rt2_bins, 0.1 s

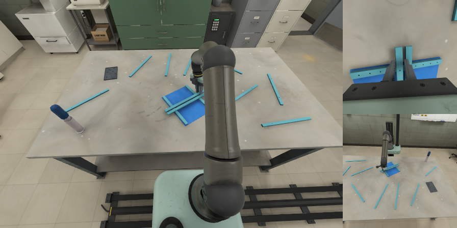R 631 -48 33, -19 -17 -97, -79 -56 26, 21. Base. Camera 5 149 671, 57 -1 -82, -2 -100 0

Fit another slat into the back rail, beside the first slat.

0 128 127 135 128 128 128 205 128 128 128
